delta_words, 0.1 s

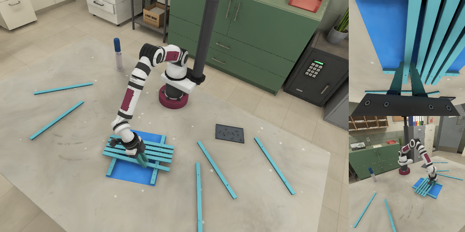R -53 875 477, 36 93 -8, 23 0 97, 17. Camera 902, 7 75 65, 100 -9 0

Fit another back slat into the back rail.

R down 2 near 1 tipaway 0 close 17
